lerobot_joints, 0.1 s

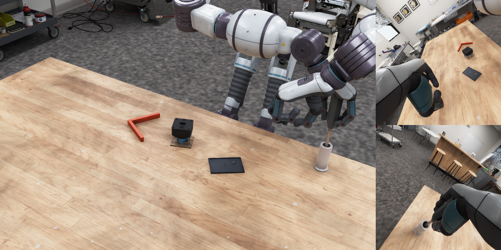R joints 100 -12 -88 76 77 -54 1, 546 481 966, -1 0 -100, 5 100 0, 25, tips 21 33 153, 34 79 155, 8 79 154. L joints 115 54 -92 64 125 -73 -66, 830 428 1074, 0 0 -100, -34 94 0, 1, tips 24 -42 133, 27 -74 135, 8 -54 92. Torso joints 480. Base. Camera 1772 676 1699, -71 -42 -56, -52 85 3
{"right_j1.pos": 100.4, "right_j2.pos": -12.0, "right_j3.pos": -88.3, "right_j4.pos": 75.9, "right_j5.pos": 77.0, "right_j6.pos": -54.1, "right_j7.pos": 0.8, "right_grip.pos": 21, "right_thumb_x.pos": 21.2, "right_thumb_y.pos": 32.7, "right_thumb_z.pos": 153.4, "right_index_x.pos": 33.7, "right_index_y.pos": 78.7, "right_index_z.pos": 154.8, "right_middle_x.pos": 8.2, "right_middle_y.pos": 78.6, "right_middle_z.pos": 154.3, "left_j1.pos": 114.8, "left_j2.pos": 54.3, "left_j3.pos": -91.9, "left_j4.pos": 63.6, "left_j5.pos": 124.5, "left_j6.pos": -72.8, "left_j7.pos": -65.9, "left_grip.pos": 1, "left_thumb_x.pos": 23.8, "left_thumb_y.pos": -42.5, "left_thumb_z.pos": 132.6, "left_index_x.pos": 26.7, "left_index_y.pos": -74.3, "left_index_z.pos": 134.9, "left_middle_x.pos": 8.3, "left_middle_y.pos": -54.4, "left_middle_z.pos": 92.0, "t1.pos": 480.0, "forward.pos": 0.0, "left.pos": 0.0, "turn_left.pos": 0.0}

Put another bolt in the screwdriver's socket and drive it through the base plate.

{"right_j1.pos": 102.4, "right_j2.pos": -10.6, "right_j3.pos": -86.9, "right_j4.pos": 76.8, "right_j5.pos": 78.8, "right_j6.pos": -56.3, "right_j7.pos": 1.7, "right_grip.pos": 9, "right_thumb_x.pos": 24.6, "right_thumb_y.pos": 66.1, "right_thumb_z.pos": 142.3, "right_index_x.pos": 31.1, "right_index_y.pos": 61.7, "right_index_z.pos": 148.8, "right_middle_x.pos": 7.7, "right_middle_y.pos": 63.7, "right_middle_z.pos": 148.2, "left_j1.pos": 114.8, "left_j2.pos": 54.3, "left_j3.pos": -91.9, "left_j4.pos": 63.6, "left_j5.pos": 124.5, "left_j6.pos": -72.8, "left_j7.pos": -65.8, "left_grip.pos": 2, "left_thumb_x.pos": 23.6, "left_thumb_y.pos": -41.7, "left_thumb_z.pos": 132.8, "left_index_x.pos": 26.4, "left_index_y.pos": -74.7, "left_index_z.pos": 134.9, "left_middle_x.pos": 8.0, "left_middle_y.pos": -55.1, "left_middle_z.pos": 92.3, "t1.pos": 480.1, "forward.pos": 0.2, "left.pos": 0.0, "turn_left.pos": 0.0}
